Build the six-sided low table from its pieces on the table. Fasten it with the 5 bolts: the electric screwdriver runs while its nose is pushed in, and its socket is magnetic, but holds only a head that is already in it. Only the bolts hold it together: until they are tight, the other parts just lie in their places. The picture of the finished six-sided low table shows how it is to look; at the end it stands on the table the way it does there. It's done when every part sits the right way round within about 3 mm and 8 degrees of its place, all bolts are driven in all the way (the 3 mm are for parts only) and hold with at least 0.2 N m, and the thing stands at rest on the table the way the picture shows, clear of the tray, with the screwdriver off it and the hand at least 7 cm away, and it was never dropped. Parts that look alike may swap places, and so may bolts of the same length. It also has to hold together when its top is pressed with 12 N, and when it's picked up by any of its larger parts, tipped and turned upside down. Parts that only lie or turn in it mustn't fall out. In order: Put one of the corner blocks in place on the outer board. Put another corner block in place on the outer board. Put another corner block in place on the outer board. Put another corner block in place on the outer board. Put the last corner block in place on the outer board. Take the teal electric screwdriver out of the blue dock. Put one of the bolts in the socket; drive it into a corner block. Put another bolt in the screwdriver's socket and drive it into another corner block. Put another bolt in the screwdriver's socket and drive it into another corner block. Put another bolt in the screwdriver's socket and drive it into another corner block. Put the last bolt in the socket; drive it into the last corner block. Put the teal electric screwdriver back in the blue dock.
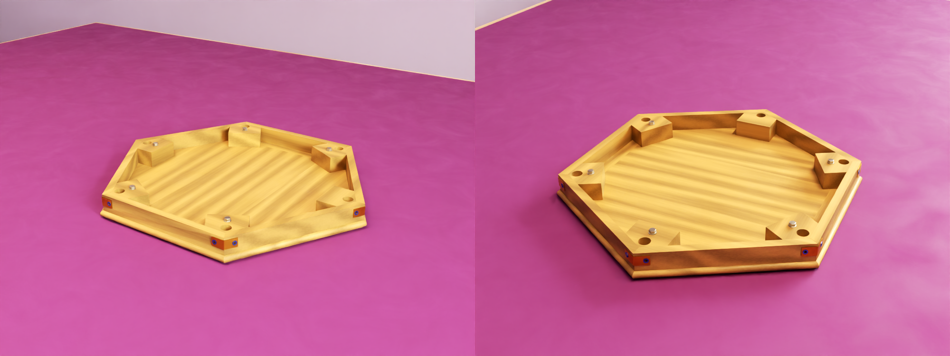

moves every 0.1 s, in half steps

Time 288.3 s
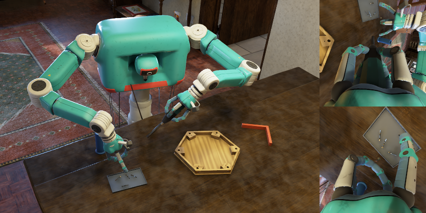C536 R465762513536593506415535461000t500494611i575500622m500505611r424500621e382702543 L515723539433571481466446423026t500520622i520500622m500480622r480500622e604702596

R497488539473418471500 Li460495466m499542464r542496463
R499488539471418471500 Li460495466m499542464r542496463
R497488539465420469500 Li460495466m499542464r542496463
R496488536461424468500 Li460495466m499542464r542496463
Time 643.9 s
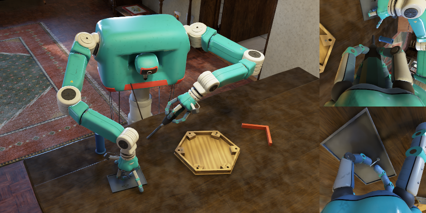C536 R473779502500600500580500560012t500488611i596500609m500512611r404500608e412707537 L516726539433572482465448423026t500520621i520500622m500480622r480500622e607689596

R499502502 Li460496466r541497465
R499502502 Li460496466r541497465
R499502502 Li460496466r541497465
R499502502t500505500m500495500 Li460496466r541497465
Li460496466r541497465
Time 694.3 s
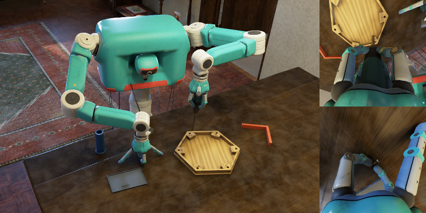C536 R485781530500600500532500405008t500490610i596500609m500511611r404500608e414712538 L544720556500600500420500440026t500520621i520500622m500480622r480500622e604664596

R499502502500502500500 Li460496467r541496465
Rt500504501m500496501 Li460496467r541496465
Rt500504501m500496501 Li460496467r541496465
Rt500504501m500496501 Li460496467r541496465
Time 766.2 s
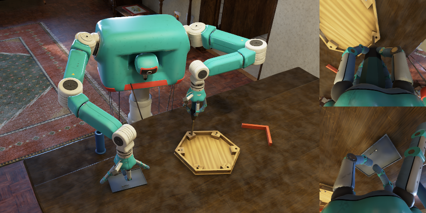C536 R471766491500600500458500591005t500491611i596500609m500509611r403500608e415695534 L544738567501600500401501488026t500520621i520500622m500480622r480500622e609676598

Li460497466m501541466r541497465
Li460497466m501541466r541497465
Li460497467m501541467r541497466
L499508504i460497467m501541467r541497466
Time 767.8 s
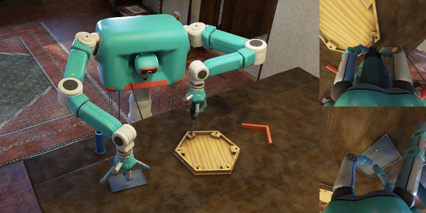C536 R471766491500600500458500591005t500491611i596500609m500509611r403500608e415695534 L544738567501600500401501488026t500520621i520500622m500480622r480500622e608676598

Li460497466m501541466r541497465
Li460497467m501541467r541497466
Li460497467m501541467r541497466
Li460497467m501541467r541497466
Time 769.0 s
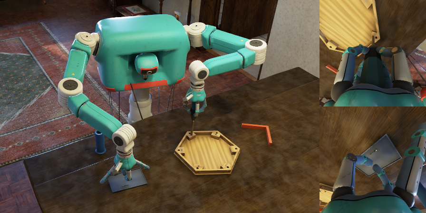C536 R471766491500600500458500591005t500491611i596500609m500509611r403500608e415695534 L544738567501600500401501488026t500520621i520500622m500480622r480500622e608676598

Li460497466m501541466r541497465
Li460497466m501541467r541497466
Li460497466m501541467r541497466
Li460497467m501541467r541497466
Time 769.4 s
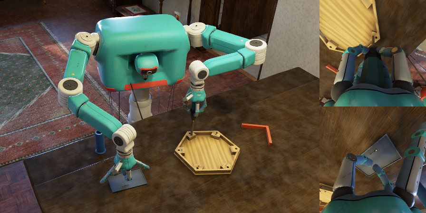C536 R471766491500600500458500591005t500491611i596500609m500509611r403500608e415695534 L544738567501600500401501488026t500520621i520500622m500480622r480500622e608676598

Li460497467m501541467r541497466
Li460497467m501541467r541497466
Li460497466m501541467r541497466
Li460497466m501541467r541497466
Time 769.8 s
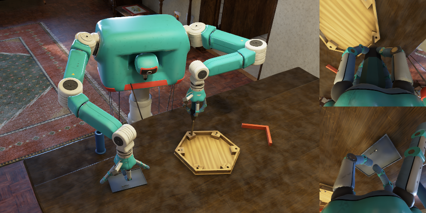C536 R471766491500600500458500591005t500491611i596500609m500509611r403500608e415695534 L544738567501600500401501488026t500520621i520500622m500480622r480500622e608676598

Li460497466m501541466r541497466
Li460497466m501541466r541497466
Li460497466m501541467r541497466
Li460497466m501541467r541497466
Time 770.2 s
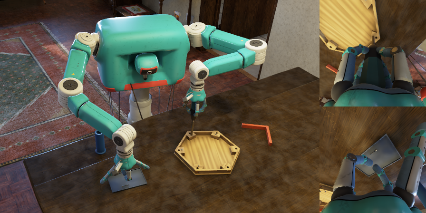C536 R471766491500600500458500591005t500491611i596500609m500509611r403500608e415695534 L544738567501600500401501488026t500520621i520500622m500480622r480500622e608676598

Li460497466m501541467r541497466
Li460497466m501541467r541497466
Li460497466m501541466r541497466
Li460497466m501541466r541497466
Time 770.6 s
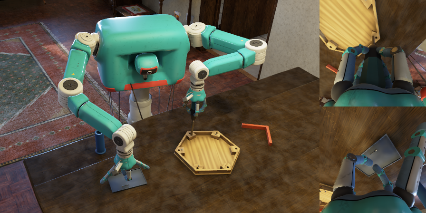C536 R471766491500600500458500591005t500491611i596500609m500509611r403500608e415695534 L544738567501600500401501488026t500520621i520500622m500480622r480500622e608676598

Li460497466m501541467r541497466
Li460497466m501541467r541497466
Li460497466m501541467r541497466
Li460497466m501541467r541497466
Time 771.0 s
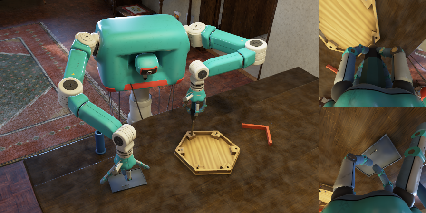C536 R471766491500600500458500591005t500491611i596500609m500509611r403500608e415695534 L544738567501600500401501488026t500520621i520500622m500480622r480500622e608676598

Li460497466m501541467r541497466
Li460497466m501541467r541497466
Li460497466m501541467r541497466
Li460497466m501541467r541497466
Li460497466m501541467r541497466
Li460497466m501541467r541497466
Li460497466m501541467r541497466
Li460497466m501541467r541497466
Li460497466m501541467r541497466
Li460497466m501541467r541497466
Li460497466m501541467r541497466
Li460497466m501541467r541497466
Li460497466m501541467r541497466
Li460497466m501541467r541497466
Li460497466m501541467r541497466
Li460497466m501541467r541497466
Li460497466m501541467r541497466
Li460497466m501541467r541497466
Li460497466m501541467r541497466
Li460497466m501541467r541497466
Li460497466m501541467r541497466
Li460497466m501541467r541497466
Li460497466m501541467r541497466
Li460497466m501541467r541497466
Li460497466m501541467r541497466
Li460497466m501541467r541497466
Li460497466m501541467r541497466
Li460497466m501541467r541497466
Li460497466m501541467r541497466
Li460497466m501541467r541497466
Li460497466m501541467r541497466
Li460497466m501541467r541497466
Li460497466m501541467r541497466
Li460497466m501541467r541497466
Li460497466m501541467r541497466
Li460497466m501541467r541497466
Li460497466m501541467r541497466
Li460497466m501541467r541497466
Li460497466m501541467r541497466
Li460497466m501541467r541497466
Li460497466m501541467r541497466
Li460497466m501541467r541497466
Li460497466m501541467r541497466
Li460497466m501541467r541497466
Li460497466m501541467r541497466
Li460497466m501541467r541497466
Li460497466m501541467r541497466
Li460497466m501541467r541497466
Li460497466m501541467r541497466
Li460497466m501541467r541497466
Li460497466m501541467r541497466
Li460497466m501541467r541497466
Li460497466m501541467r541497466
Li460497466m501541467r541497466
Li460497466m501541467r541497466
Li460497466m501541467r541497466
Li460497466m501541467r541497466
Li460497466m501541467r541497466
Li460497466m501541467r541497466
Li460497466m501541467r541497466
Li460497466m501541467r541497466
Li460497466m501541467r541497466
Li460497466m501541467r541497466
Li460497466m501541467r541497466
Li460497466m501541467r541497466
Li460497466m501541467r541497466
Li460497466m501541467r541497466
Li460497466m501541467r541497466
Li460497466m501541467r541497466
Li460497466m501541467r541497466
Li460497466m501541467r541497466
Li460497466m501541467r541497466
Li460497466m501541467r541497466
Li460497466m501541467r541497466
Li460497466m501541467r541497466
Li460497466m501541467r541497466
Li460497466m501541467r541497466
Li460497466m501541467r541497466
Li460497466m501541467r541497466
Li460497466m501541467r541497466
Li460497466m501541467r541497466
Li460497466m501541467r541497466
Li460497466m501541467r541497466
Li460497466m501541467r541497466
Li460497466m501541467r541497466
Li460497466m501541467r541497466
Li460497466m501541467r541497466
Li460497466m501541467r541497466
Li460497466m501541467r541497466
Li460497466m501541467r541497466
Li460497466m501541467r541497467
Li460497466m501541467r541497467
Li460497466m501541467r541497467
Li459497466m501541467r541497466
Li459497466m501541467r541497466
Li460497466m501541467r541497466
Li460497467m501541467r541497467
Li460497466m501541467r541497466
Li459497466m501541467r541497467
Li459497466m501541467r541497467
Li460497466m501541467r541497467
Li460497466m501541467r541497466
Li460497466m501541467r541497467
Li460497466m501541467r541497467
Li459497466m501541467r541497467
Li459497466m501541467r541497467
Li460497466m501541467r541497467
Li460497466m501541467r541497466
Li460497466m501541467r541497467
Li460497466m501541467r541497467
Li459497466m501541467r541497467
Li459497466m501541467r541497467
Li460497466m501541467r541497467
Li460497466m501541467r541497467
R500500500 Li460497466m501541467r541497467
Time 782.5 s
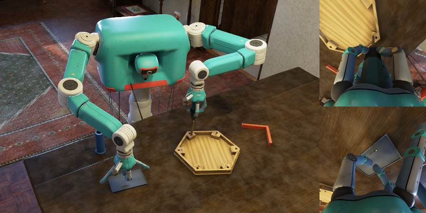C536 R471766490500600500458500591005t500491611i596500609m500509611r403500608e415695534 L544738567501600500401501488026t500520621i520500622m500480622r480500622e608676598

R501520502500504500500 L501504502i459497466m501541467r541497467
R501540502500506500500 L503498505501500502500i459497466m501541467r541497467
R502544501500506500500 L519498508497500516500i459497466m501541467r541497467
R501538502500506500500 L538502513492500529500i460497466m501541467r541497467
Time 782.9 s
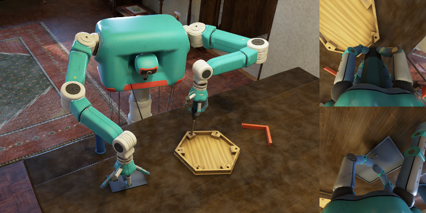C536 R471773490500600500461500592005t500491611i596500609m500509611r403500608e417699534 L545738567496600499401496488026t500520621i520500622m500480622r480500622e611676602

R503528503500506500500 L547506518490500535500i459497466m501541467r541497467
R499522502 L547510518490500535500i459497466m501541466r541497466
R498512501500502500500 L544514515490500535500i459497466m501541466r541497466
L542514512490500533500i460497466m501541466r541497466
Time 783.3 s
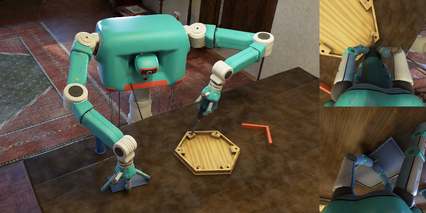C536 R471779491500600500464500593005t500491611i596500609m500509611r403500608e419703535 L556740571468594491406467489026t500520621i519500622m500480622r480500622e623678623

L529506508494500521500i460497466m501541466r541497466
L513496506i459497466m501541466r541497466
L505486504i459497466m501541466r541497466
L506474502i459497466m501541466r541497466
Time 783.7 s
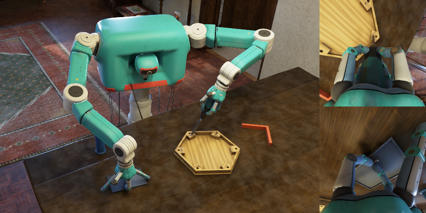C536 R471779491500600500464500593005t500491611i596500609m500509611r403500608e419703535 L559739571462592489409461490026t500520621i519500622m500480622r480500622e626678632

L508456500501498502500i459497466m501541466r541497466
R499496502 L502446494505492506500i459497466m501541466r541497466
L472456475509482511500i459497466m501541466r541497466
L442472456515470519500i459497466m501541466r541497466
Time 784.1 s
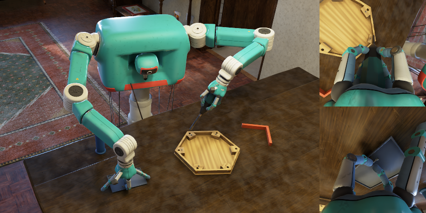C536 R471779491500600500464500593005t500491611i596500609m500509611r403500608e419703535 L556730568457590490413456478026t500520621i519500622m500480622r480500622e625676630

L426482445519466522500i459497466m501541466r541497466e476516424
L421484443519466522500i459497466m501541466r541497466
L420484445517466522500i459497466m501541466r541497466
L420484445517466522500i459497466m501541466r541497466
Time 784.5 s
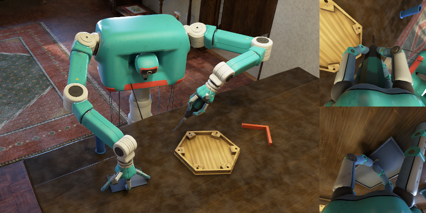C536 R471779491500600500464500593005t500491611i596500609m500509611r403500608e419702535 L538728555445583489431448451026t500520621i520500622m500480622r480500622e619680614

L424486446519466522500i459497466m501541466r541497466
L428488448517466522500i459497466m501542466r541497466
L434488456515470519500i459497466m501542466r541497466
L442488462514474517500i459497466m501542466r541497466
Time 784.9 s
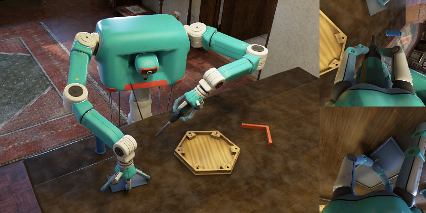C536 R471779491500600500464500593005t500491611i596500609m500509611r403500608e419702535 L522726543436576486453447429026t500520621i520500622m500480623r480500622e611684601

L453490469511478514500i459497465m501542465r541497466
L463490477507484510500i459497465m501542465r541497466e480498477
L481492488503490505500i459497465m501542465r541497466
L494494498499496502500i459497465m501542465r541497466
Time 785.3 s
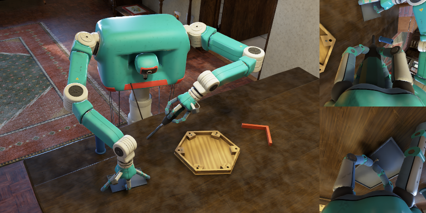C536 R471779491500600500464500593005t500491611i596500609m500509611r403500608e419702535 L516725539433572482464448422026t500520621i520500622m500480623r480500622e606684596

Li459497465m501542465r541497466
Li459497465m501542465r541497466
Li459497465m501542465r541497466
R499498502 Li459497465m501542465r541497466
R499500502 Li459497465m501542465r541497466
R499502502 Li459497465m501542465r541497466
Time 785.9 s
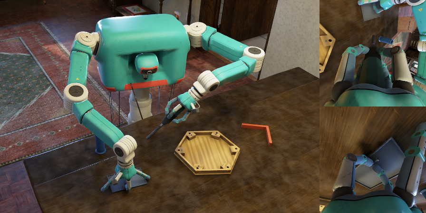C536 R471779491500600500464500593005t500491611i596500609m500509611r403500608e419702535 L516725539433572482464448423026t500520621i520500622m500480623r480500622e606684596

R499502502 Li459497465m501542465r541497466
R499504502 Li459497465m501542465r541497466
Li459497465m501542465r541497466
R499502504 Li459497465m501542465r541497466
Rt500498502 Li459497465m501542465r541497466
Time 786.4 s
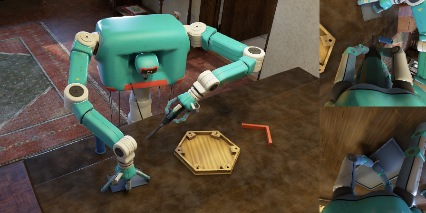C536 R471779490500600500464500593004t500492610i596500609m500509611r403500608e419703535 L516725539433572482464448423026t500520621i520500622m500480623r480500622e606684596

R498502506 Li459497465m501542465r541497466
R498502508 Li459497465m501542465r541497466
R495502509 Li459497465m501542464r541497466
R495502509t500498503 Li459497465m501542464r541497466
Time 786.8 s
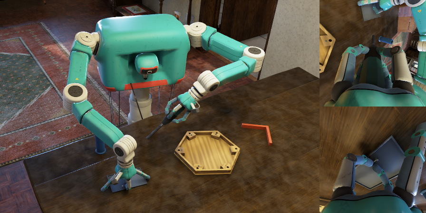C536 R471779491500600500464500593005t500491610i596500609m500509611r403500608e418703535 L516725539433572482464448423026t500520621i520500622m500480623r480500622e606684596

R495502509 Li459497465m501542464r541497466
R495502509t500498502 Li459497465m501542464r541497466
R495504509 Li459497465m501542464r541497466
R495502509t500498501 Li459497465m501542464r541497466
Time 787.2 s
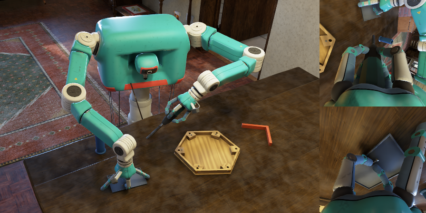C536 R471779492500600500464500593005t500490612i596500609m500509611r403500608e417702535 L516725539433572482464448423026t500520621i520500622m500480623r480500622e606684596

R495502509 Li459497465m501542464r541497466
Li459497465m501542464r541497466
R496504505 Li459497465m501542464r541497466
Rt500502501m500498501 Li459497465m501542464r541497466
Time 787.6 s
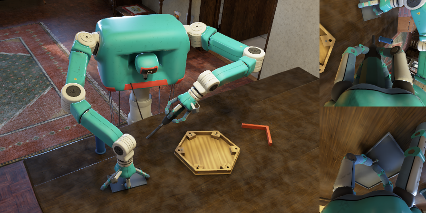C536 R470780493500600500464500593006t500490611i596500609m500509611r403500608e416702535 L516725539433572482464448423026t500520621i520500622m500480623r480500622e606684596

Rt500505500m500496500 Li459497465m501542464r541497466
Rm500495500 Li459497465m501542464r541497466
Rt500505500m500495500 Li459497465m501542464r541497466
Rt500501499m500498499 Li459497465m501542464r541497466
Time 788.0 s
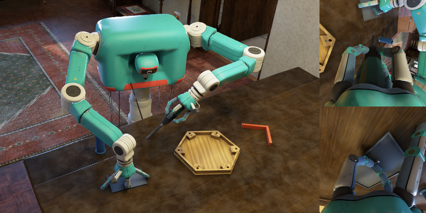C536 R470780493500600500464500593000t500494611i596500609m500506611r403500608e416703535 L516725539433572482464448423026t500520621i520500622m500480623r480500622e606684596

Rt500502497i498500502m500495496r502500502 Li459497465m501542464r541497466
Ri496500503r504500504 Li459497465m501542464r541497466
Ri495500504m500496497r505500504 Li459497465m501542464r541497466
Rt500503499i496500503m500497498r505500504 Li459497465m501542464r541497466
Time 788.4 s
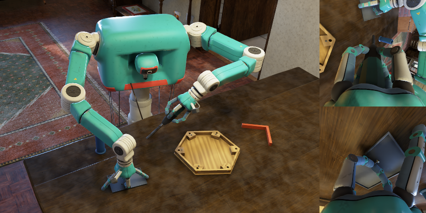C536 R470780493500600500464500593000t500494610i592500612m500505610r408500612e416703535 L516725539433572482464448423026t500520621i520500622m500480623r480500622e606684596

Ri495500504r504500503 Li459497465m501542464r541497466
Ri495500504r505500504 Li459497465m501542464r541497466
Rt500502499i495500503 Li459497465m501542464r541497466
Ri497500502 Li459497465m501542464r541497466
Rr503500502 Li459497465m501542464r541496466
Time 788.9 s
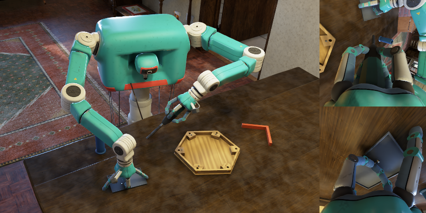C536 R470780493500600500464500593000t500494610i589500614m500505610r408500613e416703535 L516725539433572482464448423026t500520621i520500622m500480623r480500622e606684596

Ri496500503r502500502 Li459497465m501542464r541496466
Li459497465m501542464r541496466
Rr504500503 Li459497465m501542464r541496466
Ri497500502r503500502 Li459497465m501542464r541496466
Li459497465m501542464r541496466
Rr503500502 Li459497465m501542464r541496466
Rr505500503 Li459497465m501542464r541496466
Rr505500504 Li459497465m501542464r541496466
Rr505500504 Li459497465m501542464r541496466
Li459497465m501542464r541496466
Rr504500503 Li459497465m501542464r541496466
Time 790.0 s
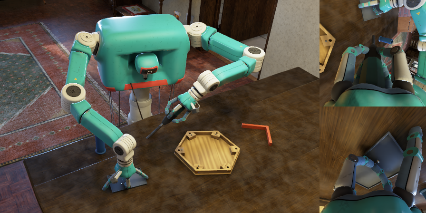C536 R470780493500600500464500593000t500494610i589500614m500505610r409500613e416703535 L516725539433572482464448423026t500520621i520500622m500480623r480500622e606684596

Rr503500502 Li459497465m501542464r541496466
Li459497465m501542464r541496466
Li459497465m501542464r541496466
Rr505500503 Li459497465m501542464r541496466
Li459497465m501542464r541496466
Rr505500504 Lt500472481i459497465m501542464r541496466
Li459497465m501542464r541496466
Li459497465m501542464r541496466
Rr504500503 Li459497465m501542464r541496466
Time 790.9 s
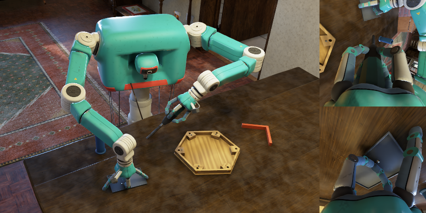C536 R470780493500600500464500593000t500494610i589500614m500505610r408500612e416703535 L516725539433572482464448423026t500520621i520500622m500480623r480500622e606684596

Rr502500502 Li459497465m501542464r541496466
Li459497465m501542464r541496466
Li459497465m501542464r541496466
Li459497465m501542464r541496466
Li459497465m501542464r541496466
Li459497465m501542464r541496466
Rt500502498 Li459497465m501542464r541496466
Li459497465m501542464r541496466
Li459496465m501542464r541496466
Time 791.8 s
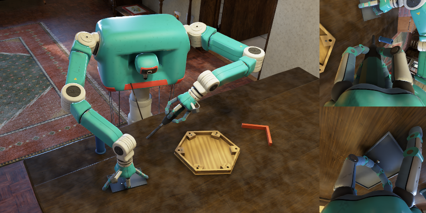C536 R470780493500600500464500593000t500494610i589500614m500505610r408500613e416703535 L516725539433572482464448423026t500520621i520500622m500480623r480500622e606684596

Rt500503498 Li459496465m501542464r541496466
R498500501 Li459496465m501542464r541496466
R498494501 Li459496465m501542464r541496466
R497486503 Li459496465m501542464r541496466
R498476501i497500502m500496498 Li459496465m501542464r541496466
